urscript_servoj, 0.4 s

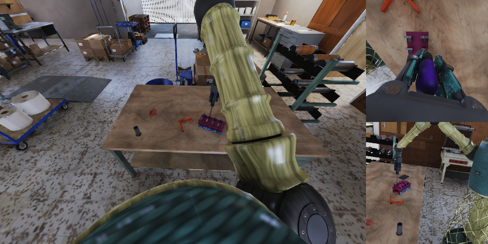R joints 124 10 -36 89 37 -44 104, 721 -618 1024, 1 1 -100, 32 -95 -1, 29. Torso joints 770. Base. Head -27 47. Camera 122 -37 1618, 61 -31 -73, -45 -89 0
servoj([2.1691, 0.1742, -0.6300, 1.5576, 0.6418, -0.7719, 1.8077])
rq_move(188)
set_torso([0.770])
set_base([0.000, 0.000, 0.0000])
set_head([-0.4715, 0.8190])

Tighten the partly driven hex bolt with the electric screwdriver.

servoj([2.1563, 0.1796, -0.6242, 1.5503, 0.6450, -0.7656, 1.8071])
rq_move(222)
set_base([0.000, 0.000, 0.0001])
